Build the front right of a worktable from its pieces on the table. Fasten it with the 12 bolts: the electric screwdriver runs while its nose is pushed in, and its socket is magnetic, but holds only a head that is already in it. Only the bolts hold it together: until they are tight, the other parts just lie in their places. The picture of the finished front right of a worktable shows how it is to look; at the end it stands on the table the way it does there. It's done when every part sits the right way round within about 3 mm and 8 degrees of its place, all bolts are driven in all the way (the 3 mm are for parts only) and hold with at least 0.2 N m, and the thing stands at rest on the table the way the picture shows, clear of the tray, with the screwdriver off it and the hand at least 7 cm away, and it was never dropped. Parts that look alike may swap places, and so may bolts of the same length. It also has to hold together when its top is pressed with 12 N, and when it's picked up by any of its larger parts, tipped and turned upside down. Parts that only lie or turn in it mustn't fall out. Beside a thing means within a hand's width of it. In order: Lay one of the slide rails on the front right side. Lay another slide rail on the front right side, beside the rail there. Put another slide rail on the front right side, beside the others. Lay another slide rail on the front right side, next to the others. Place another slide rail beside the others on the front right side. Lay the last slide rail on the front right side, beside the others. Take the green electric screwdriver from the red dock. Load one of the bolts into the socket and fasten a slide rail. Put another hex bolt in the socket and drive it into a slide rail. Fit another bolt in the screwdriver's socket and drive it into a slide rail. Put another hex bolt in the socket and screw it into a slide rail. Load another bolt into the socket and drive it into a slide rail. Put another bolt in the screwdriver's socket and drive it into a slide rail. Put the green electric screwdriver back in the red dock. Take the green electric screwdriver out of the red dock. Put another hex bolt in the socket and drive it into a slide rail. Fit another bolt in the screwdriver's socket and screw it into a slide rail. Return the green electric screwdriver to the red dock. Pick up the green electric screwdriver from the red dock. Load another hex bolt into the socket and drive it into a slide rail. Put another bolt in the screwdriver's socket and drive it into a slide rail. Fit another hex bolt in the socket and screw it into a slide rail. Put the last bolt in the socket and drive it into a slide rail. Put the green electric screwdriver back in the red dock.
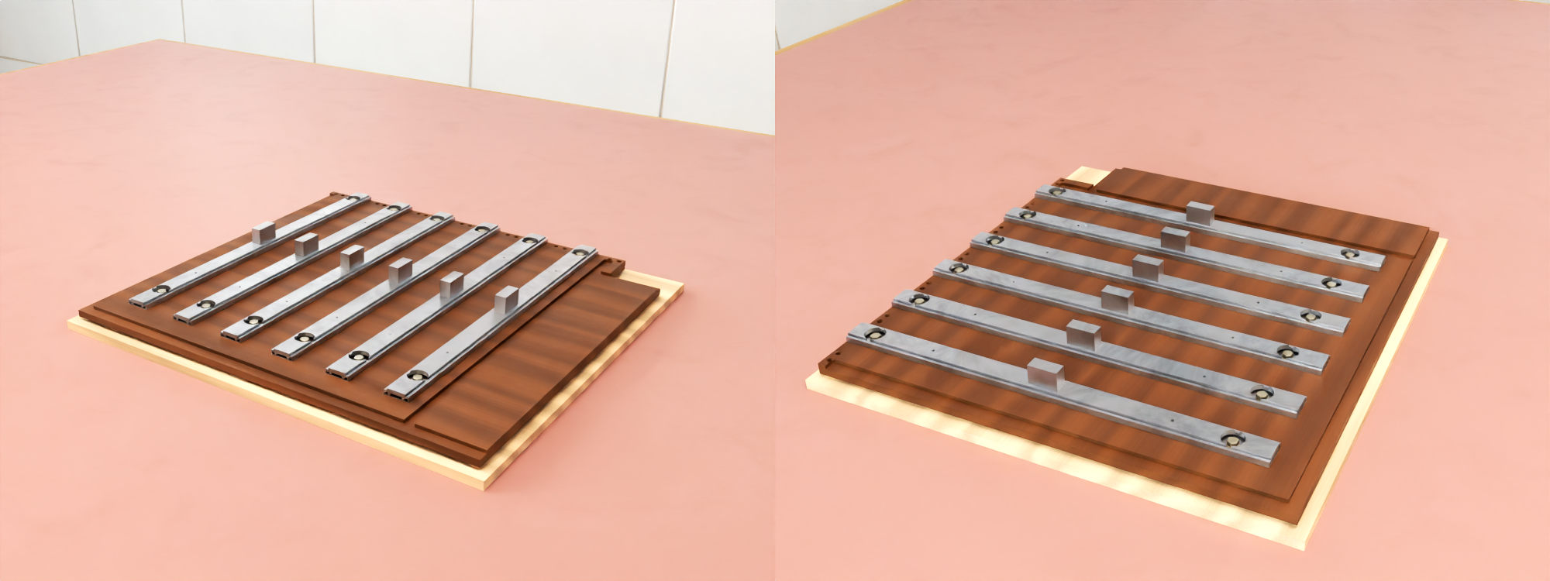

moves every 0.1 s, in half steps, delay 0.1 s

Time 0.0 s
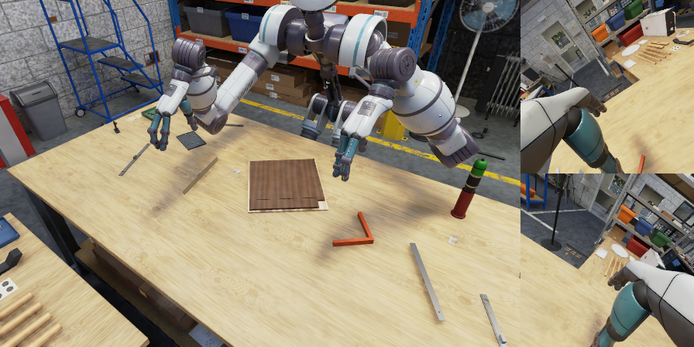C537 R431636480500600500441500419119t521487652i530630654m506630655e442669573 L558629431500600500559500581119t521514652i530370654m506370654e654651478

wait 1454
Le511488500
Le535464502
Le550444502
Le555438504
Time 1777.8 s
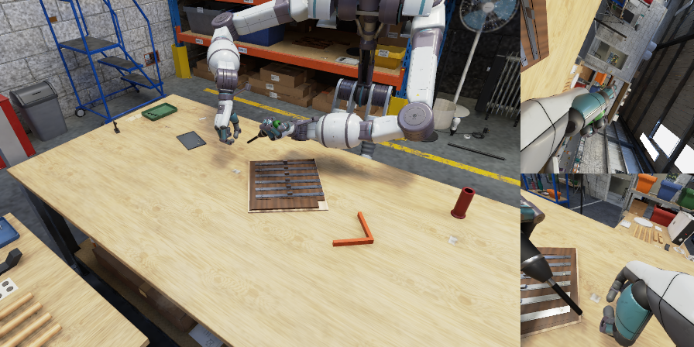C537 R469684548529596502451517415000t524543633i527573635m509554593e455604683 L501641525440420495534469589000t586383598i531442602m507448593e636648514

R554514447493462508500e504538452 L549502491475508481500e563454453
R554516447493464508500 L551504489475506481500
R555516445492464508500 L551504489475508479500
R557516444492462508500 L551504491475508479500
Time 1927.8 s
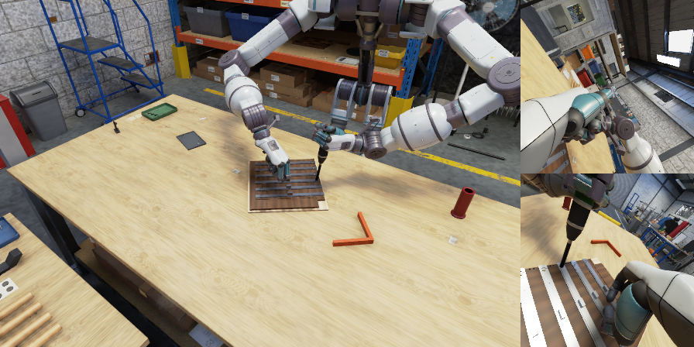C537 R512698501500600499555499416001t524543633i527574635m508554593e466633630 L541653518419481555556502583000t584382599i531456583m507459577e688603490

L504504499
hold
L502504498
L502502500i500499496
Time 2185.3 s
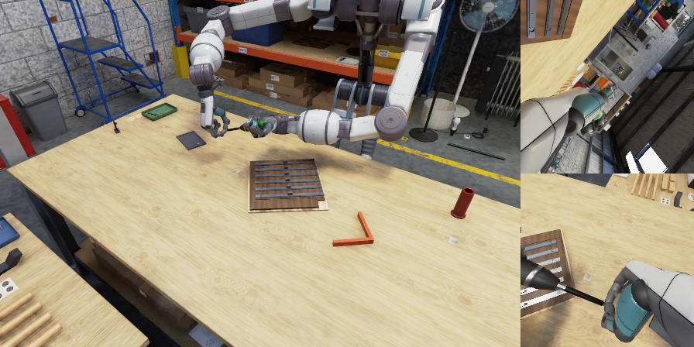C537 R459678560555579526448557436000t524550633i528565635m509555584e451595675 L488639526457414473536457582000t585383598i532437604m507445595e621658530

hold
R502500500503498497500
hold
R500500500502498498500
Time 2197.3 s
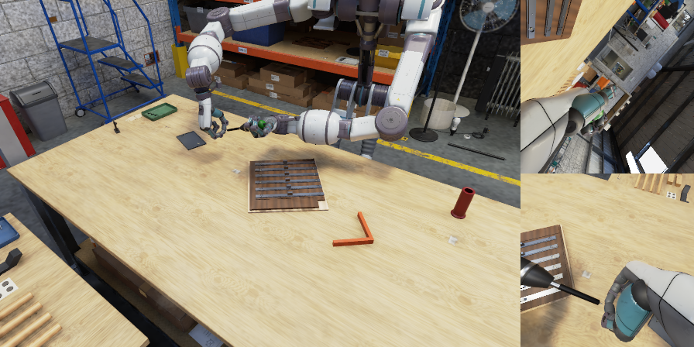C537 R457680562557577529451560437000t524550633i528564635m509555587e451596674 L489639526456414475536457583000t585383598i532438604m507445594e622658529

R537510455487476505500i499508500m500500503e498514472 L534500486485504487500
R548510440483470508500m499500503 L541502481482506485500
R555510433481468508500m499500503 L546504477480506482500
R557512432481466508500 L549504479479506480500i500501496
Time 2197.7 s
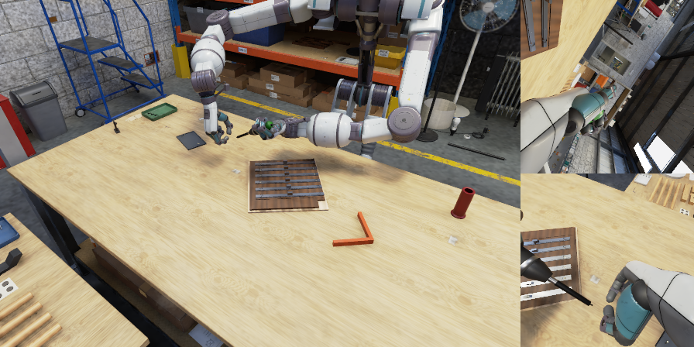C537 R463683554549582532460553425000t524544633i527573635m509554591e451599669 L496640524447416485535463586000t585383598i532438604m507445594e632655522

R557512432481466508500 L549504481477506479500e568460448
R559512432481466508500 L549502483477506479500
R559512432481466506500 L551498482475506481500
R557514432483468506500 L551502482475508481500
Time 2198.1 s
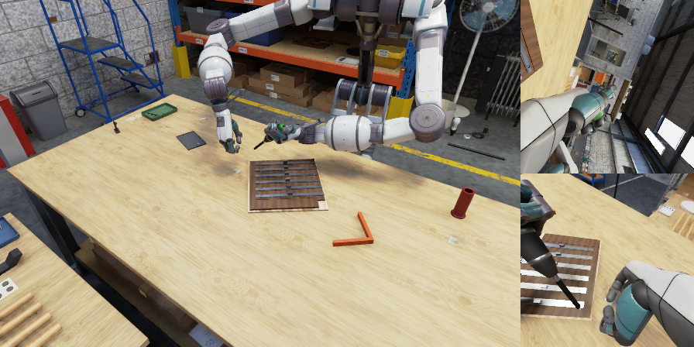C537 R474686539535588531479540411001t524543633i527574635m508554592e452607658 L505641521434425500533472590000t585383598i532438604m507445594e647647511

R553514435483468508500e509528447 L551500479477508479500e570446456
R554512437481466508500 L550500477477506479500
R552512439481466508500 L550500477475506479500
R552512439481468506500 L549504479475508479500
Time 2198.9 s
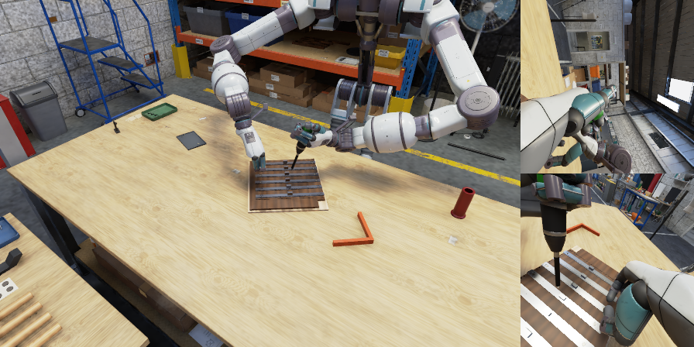C537 R496692510512598518524515404001t524543633i527574635m508554592e458619635 L526644514417453529536492593000t585383598i532438604m507445594e677626497

R554514439481468506500 L547502481477508479500
R550514440481468508500 L541508483480506482500e549446489
R543516445483470508500 L534516486482504484500
R532512458487476505500 L520522489
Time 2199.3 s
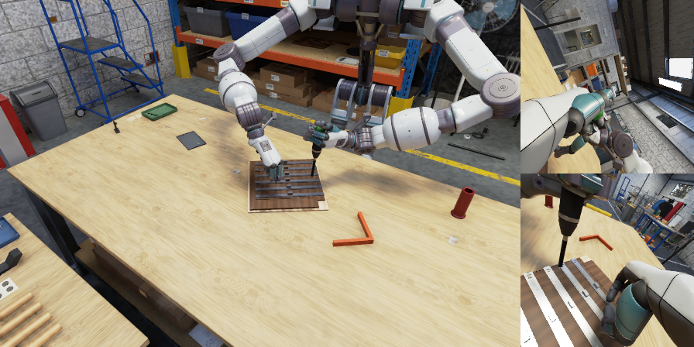C537 R508695497503600507547505412001t524543633i527574635m508554592e463624623 L536646510412471538540502592000t585383598i532438604m507445594e689615495

R522510471490484502500 L507526496495502495500
R511504485494492501500 L498518502
R503500495
hold
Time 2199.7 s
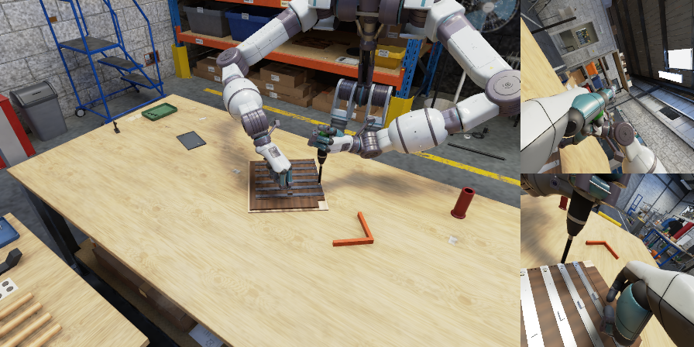C537 R513697489500600500558500418001t524543633i527574635m508554592e466627617 L538651509412476541541505591000t585383598i532438604m507445594e691614495

hold
hold
hold
hold
L500498500498500498500
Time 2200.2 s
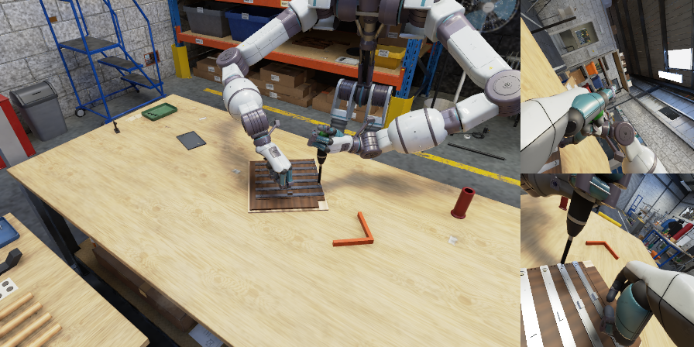C537 R513697489500600500558500418001t524543633i527574635m508554592e466627617 L538651509412476541541505591000t585383598i532438604m507445594e691614495

hold
hold
hold
hold
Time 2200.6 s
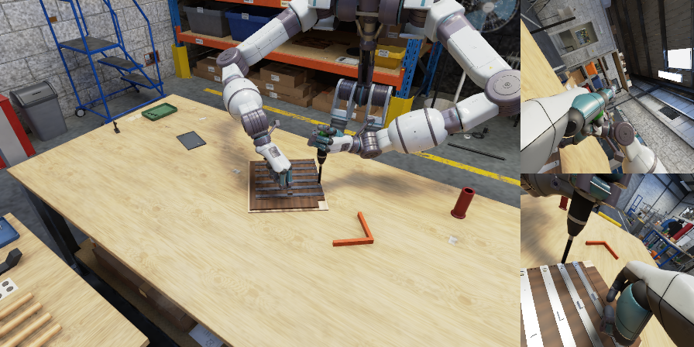C537 R513697490500600500558500418001t524543633i527574635m508554592e466627617 L538651509412477541541505591000t585383598i532438604m507445594e691613495

hold
hold
hold
hold
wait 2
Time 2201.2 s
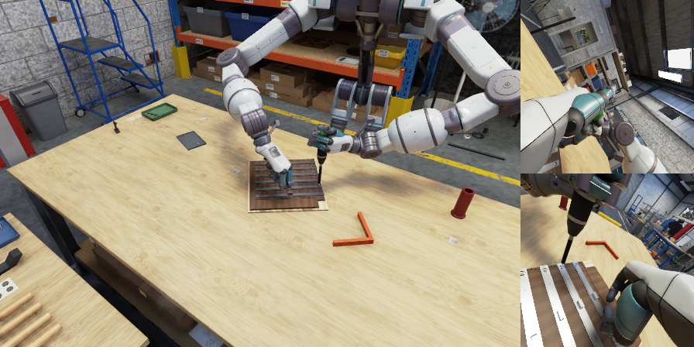C537 R513697490500600500558500418001t524543633i527574635m508554592e466627617 L538651509412477541541505591000t585383598i532438604m507445594e691614495

hold
hold
hold
hold
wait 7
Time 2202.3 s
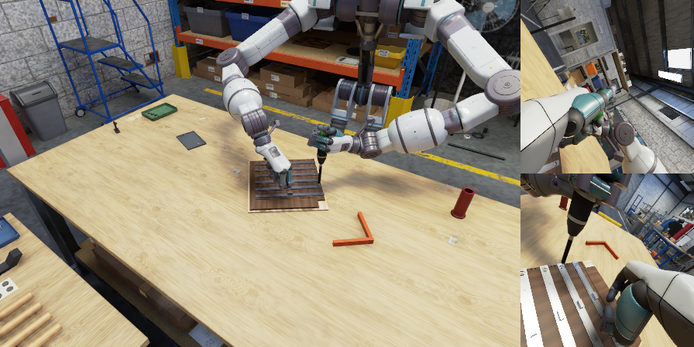C537 R513697489500600500558500418001t524543633i527574635m508554592e466627617 L538651509412477541541505591000t585383598i532438604m507445594e691614495

hold
hold
hold
hold
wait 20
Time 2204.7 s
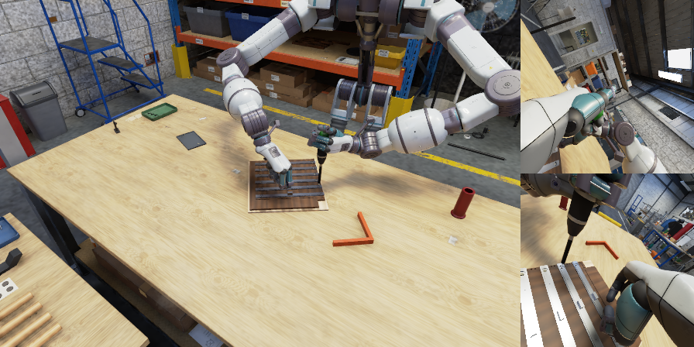C537 R513697489500600500558500418001t524543633i527574635m508554592e466627617 L538651509412477541541505591000t585383598i532438604m507445594e691614495

hold
hold
hold
hold
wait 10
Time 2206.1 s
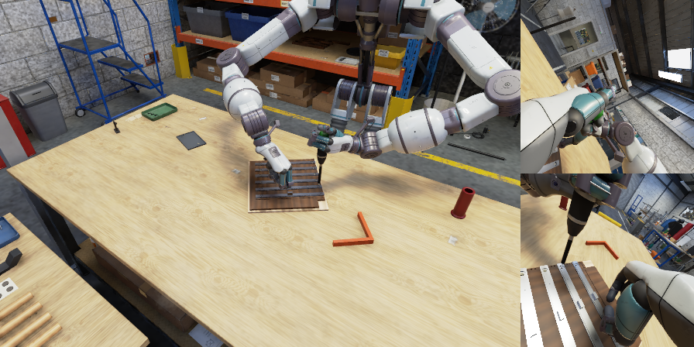C537 R513697489500600500558500418001t524543633i527574635m508554592e466627617 L538651509412477541541505591000t585383598i532438604m507445594e691614495

hold
hold
hold
hold
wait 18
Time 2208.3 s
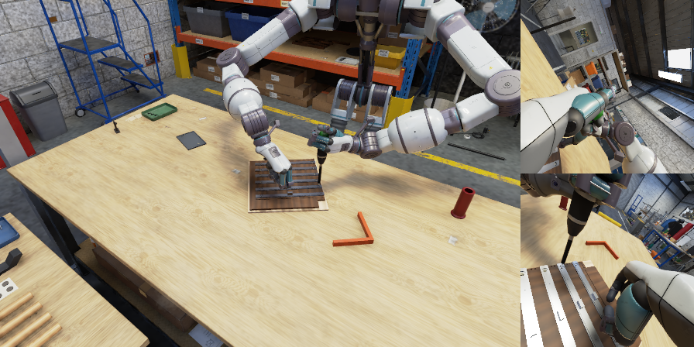C537 R513697489500600500558500418001t524543633i527574635m508554592e466627617 L538651509412477541541505591000t585383598i532438604m507445594e691614495

hold
hold
hold
hold
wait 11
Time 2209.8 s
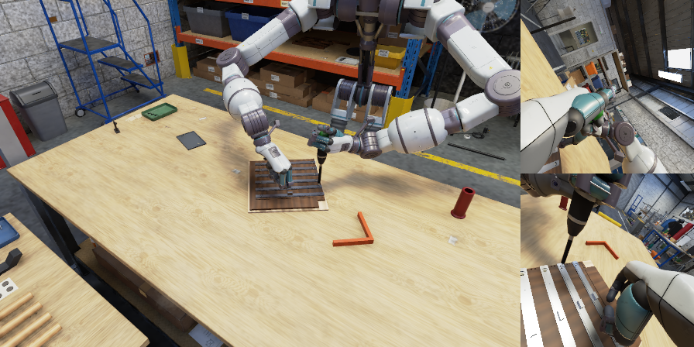C537 R513697489500600500558500418001t524543633i527574635m508554592e466627617 L538651509412477541541505591000t585383598i532438604m507445594e691614495

hold
hold
hold
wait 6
L498504498
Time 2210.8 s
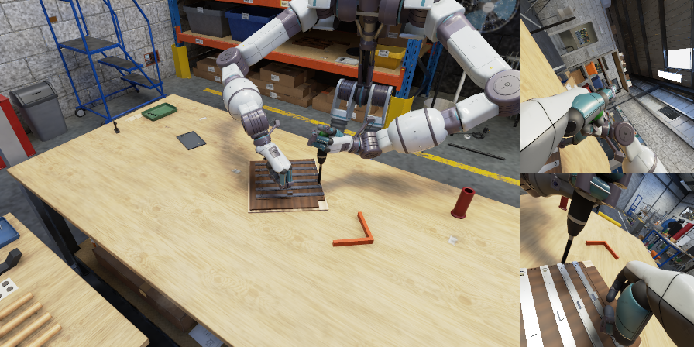C537 R513697489500600500558500418001t524543633i527574635m508554592e466627617 L538651509412477541541505591000t585383598i532438604m507445594e691614495

L495510497
L497512497
L500508498500500498500
L500504500
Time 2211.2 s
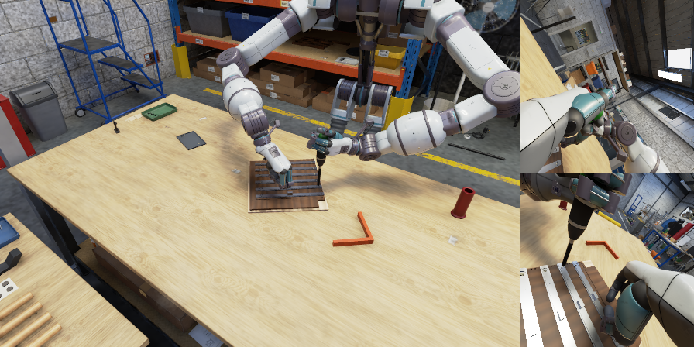C537 R513697490500600500558500418001t524543633i527574635m508554592e466627617 L538653509412477541541505591000t585383598i532438604m507445594e690615495

L502502498
L501500496
L503498495
L501498496
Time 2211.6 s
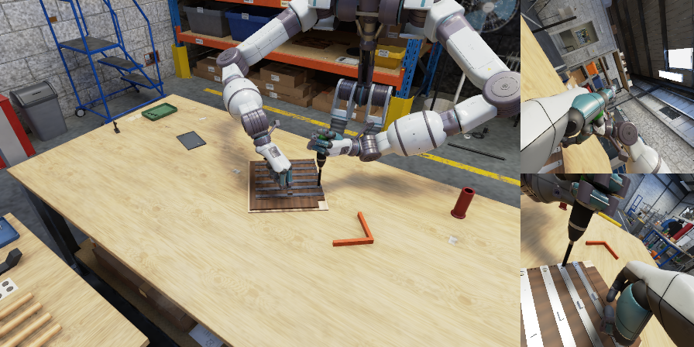C537 R513697490500600500558500418001t524543633i527574635m508554592e466627617 L538654508412477541541505591000t585383598i532438604m507445594e690615495

L501498496
hold
hold
hold
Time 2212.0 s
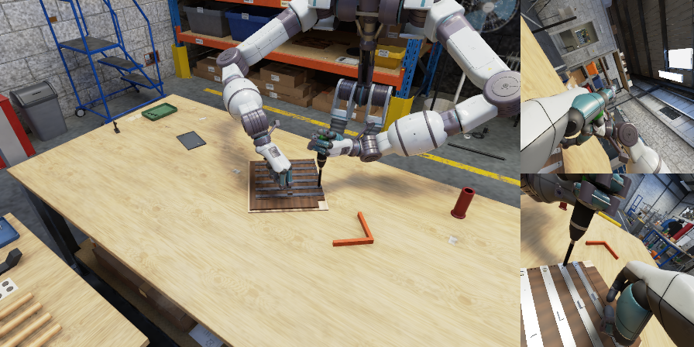C537 R513697490500600500558500418001t524543633i527574635m508554592e466627617 L538654507412477541541505591000t585383598i532438604m507445594e690614495

hold
hold
L499496504
L497492507
L498488509
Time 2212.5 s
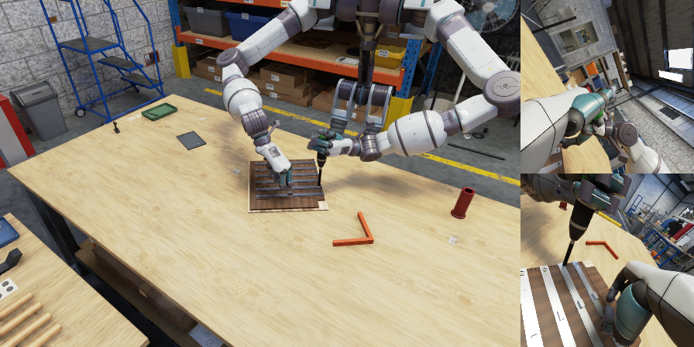C537 R513697489500600500558500418001t524543633i527574635m508554592e466627617 L538653508412477541541505591000t585383598i532438604m507446594e690615495

L499488506
L498490502
L500492500
hold
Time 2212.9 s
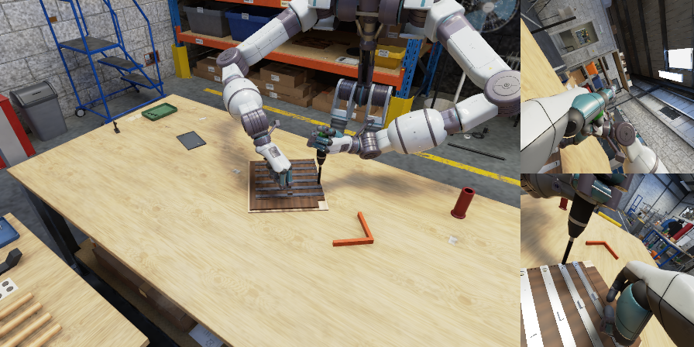C537 R513697490500600500558500418001t524543633i527574635m508554592e466627617 L538651509412477541541505591000t585383598i532438604m507446594e691614495

hold
hold
hold
hold
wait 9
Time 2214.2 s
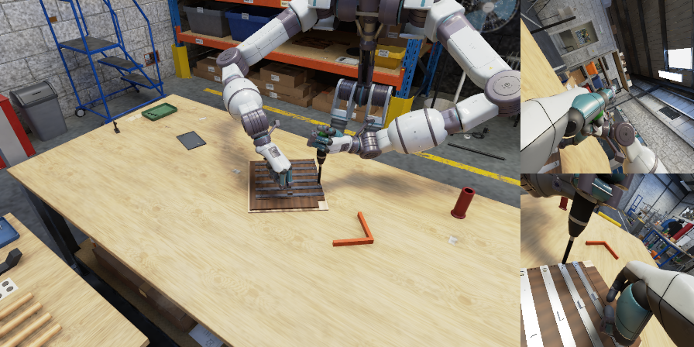C537 R513697489500600500558500418001t524543633i527574635m508554592e466627617 L538651509412477541541505591000t585383598i532438604m507446594e691614495

hold
hold
hold
hold
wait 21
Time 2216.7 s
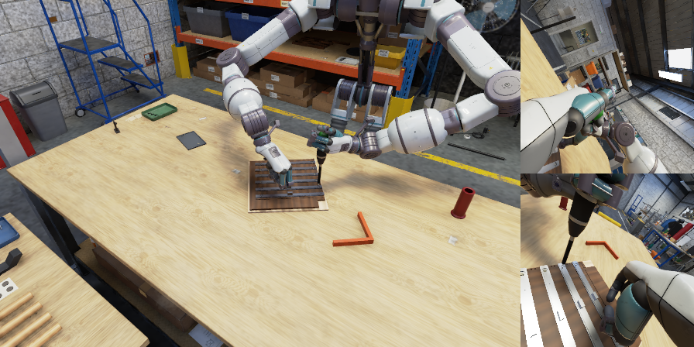C537 R513697489500600500558500418001t524543633i527574635m508554592e466627617 L538651509412477541541505591000t585383598i532438604m507446594e691614495

hold
hold
hold
hold
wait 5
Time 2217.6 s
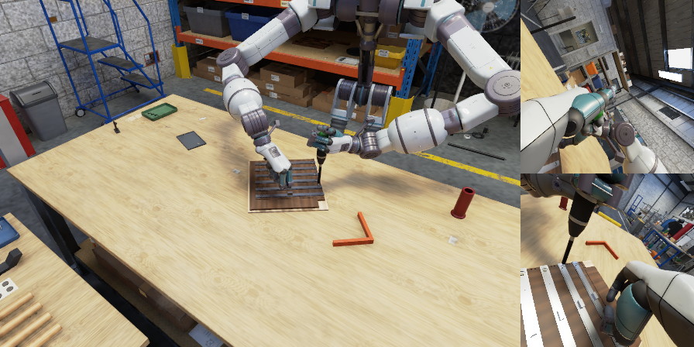C537 R513697489500600500558500418001t524543633i527574635m508554592e466627617 L538651509412477541541505591000t585383598i532438604m507446594e691614495

hold
hold
hold
hold
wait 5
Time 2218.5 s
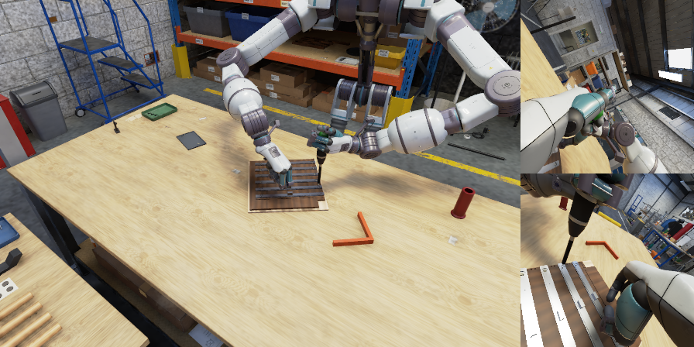C537 R513697490500600500558500418001t524543633i527574635m508554592e466627617 L538651509412477541541505591000t585383598i532438604m507446594e691614495

hold
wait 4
R498500500 L498498500
R484500503500502500500 L494490501e492490493
R469502507500506500500 L486482501498504498500
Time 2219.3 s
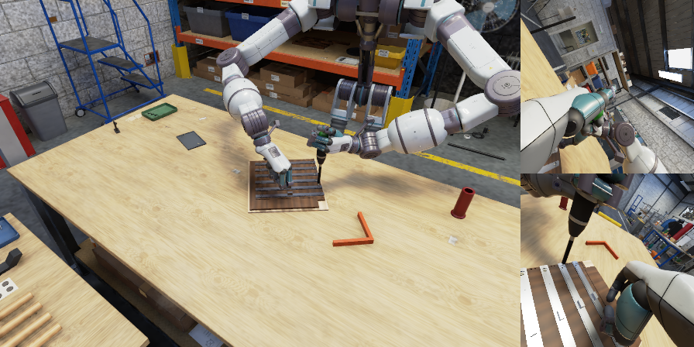C537 R512697490500600500558500418001t524543633i527574635m508554592e466627617 L538651509412477541541505591000t585383598i532438604m507446594e691614495

R447504512500510500500 L459482501498508498500
R432504515500512500500 L433490501500512498500
R414504519500514500500e481482535 L413492503500516498500e420496483
R406504521500516500500 L407494504498518498500
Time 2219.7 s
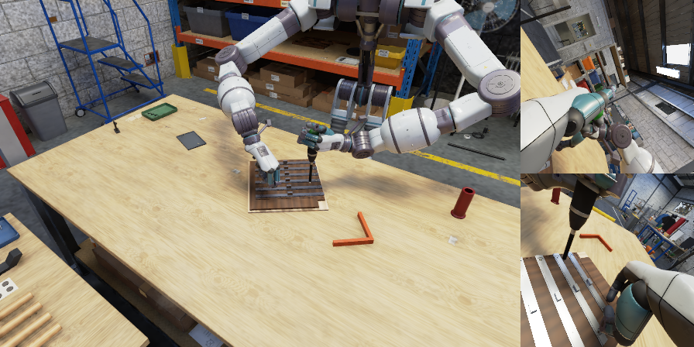C537 R500698492500600500551500414001t524543633i527574635m508554592e464626621 L528648509415477547548505588000t585383598i532438604m507446594e684613493

R402502522500518500500 L403496505498518498500e402492485
R404506521500518500500 L403502507498518498500
R402500520498518500500 L403500505498518498500e396490494
R403494517498516500500 L405500505497518497500
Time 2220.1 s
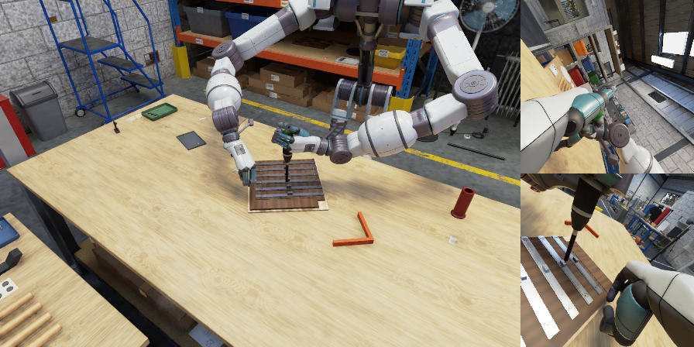C537 R480699497500600500540500408001t524543633i527574635m508554592e460623629 L507648511423476559560506580000t585383598i532438604m507446594e663612490

R409496516500516502500 L409496504497516497500e400482502
R419504514500514502500 L416496502498514498500
R434502508500512500500 L445506500500508498500
R452498506500508500500 L475518497499502496500
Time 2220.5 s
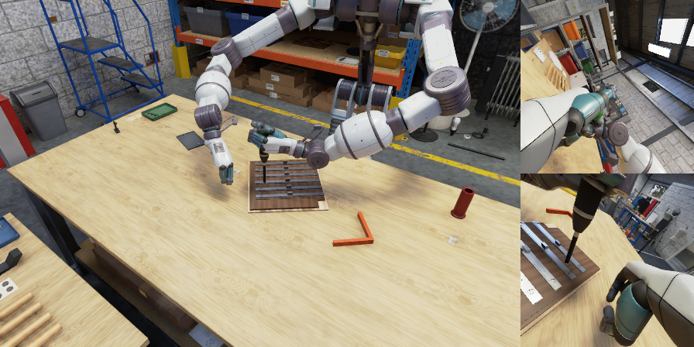C537 R460698500500600500529500404001t524543633i527574635m508554592e459621634 L488648512431477569570507572000t585383598i532438604m507446594e641609490

R479498505500504502500 L495516497
L502504498498500498500
hold
Lm500500496
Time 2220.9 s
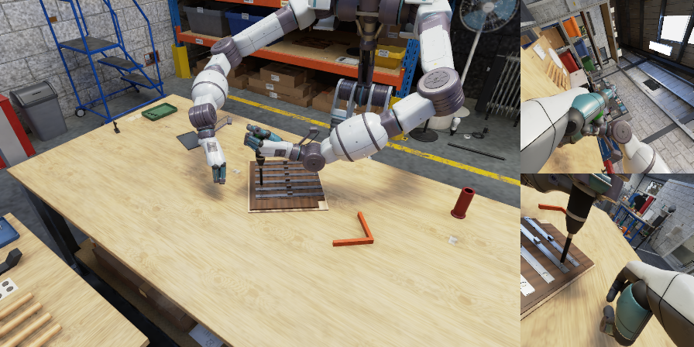C537 R456698500500600500527500404001t524543633i527574635m508554592e458620634 L487650512432477569570506571000t585383598i532438604m507446594e637610491

R498502500
hold
Li500501496
hold
L500498502m500500496
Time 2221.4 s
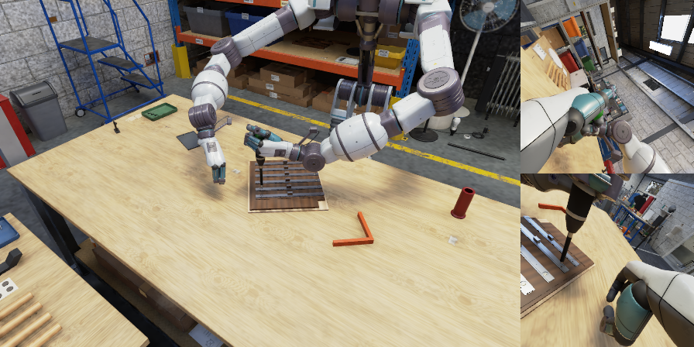C537 R456698500500600500527500404001t524543633i527574635m508554592e458620634 L487650512432477569570506571000t585383598i532438604m507446594e637609491

hold
hold
hold
L500498500
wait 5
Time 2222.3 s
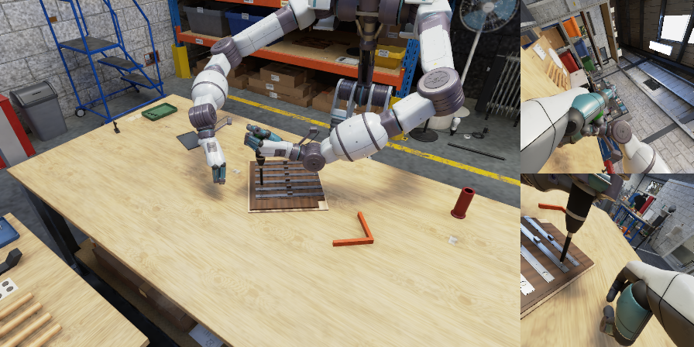C537 R456698500500600500527500404001t524543633i527574635m508554592e458620634 L487650512432477569570506571000t585383598i531438604m507446594e637609491

hold
hold
hold
Lm500500496
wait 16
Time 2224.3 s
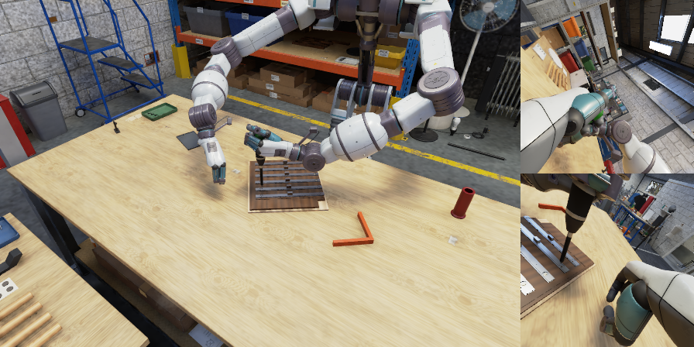C537 R456698500500600500527500404001t524543633i527574635m508554592e458620634 L487650512432477569570506571000t585383598i531438604m507447593e637609491

hold
hold
hold
hold
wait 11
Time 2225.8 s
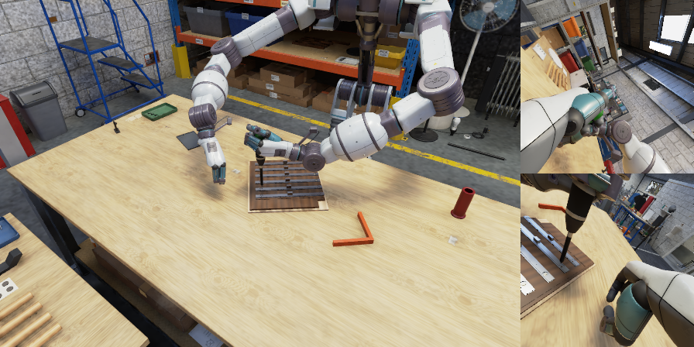C537 R456698500500600500527500404001t524543633i527574635m508554592e458620634 L487650512432477569570506571000t585383598i531439604m507447593e637609491

hold
hold
hold
hold
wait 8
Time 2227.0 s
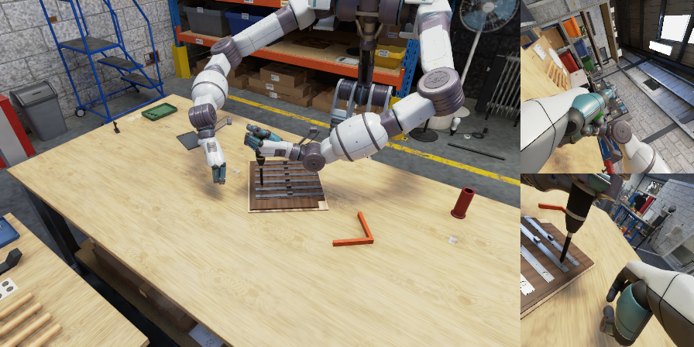C537 R456698500500600500527500404001t524543633i527574635m508554592e458620634 L487650512432477569570506571000t585383598i531439604m507447593e637609491

hold
hold
hold
hold
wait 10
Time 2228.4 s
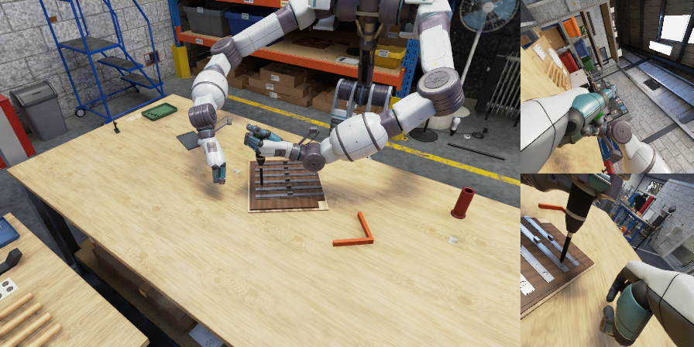C537 R456698500500600500527500404001t524543633i527574635m508554592e458620634 L487650512432477569570506571000t585383598i531439604m507447593e637609491

hold
hold
hold
hold
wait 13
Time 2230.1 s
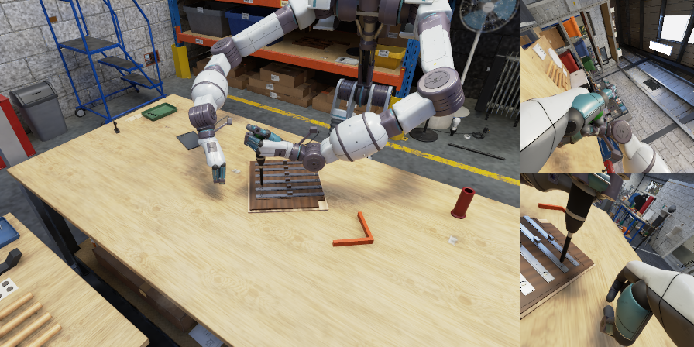C537 R456698500500600500527500404001t524543633i527574635m508554592e458620634 L487650512432477569570506571000t585383598i531439604m507447593e637609491

hold
hold
hold
hold
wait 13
